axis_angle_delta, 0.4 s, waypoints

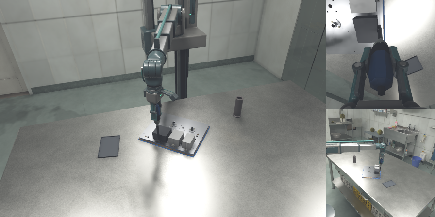R 803 -292 184, -2 1 -100, 75 -66 -2, 30. Base. Camera 1682 -464 831, -80 19 -57, 25 97 -4

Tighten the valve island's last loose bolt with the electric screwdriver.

position: -0.1 0.1 -0.4; gripper: 2.0
